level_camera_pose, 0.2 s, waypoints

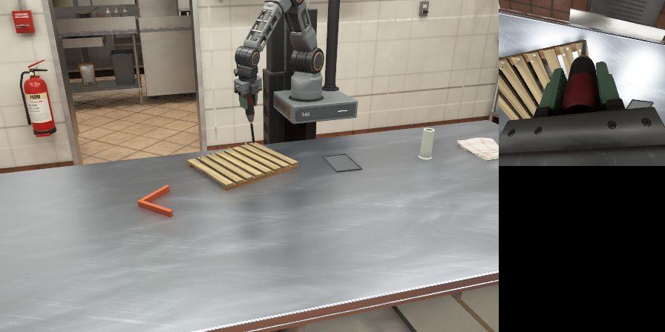R -13 447 1659, 0 98 19, 81 -11 57, 36. Base. Camera 638, -1 40 92, 100 2 0
R497612665500598519581489557036 B500500500

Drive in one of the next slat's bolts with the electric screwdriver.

R493613662508597525580479557026 B499500500
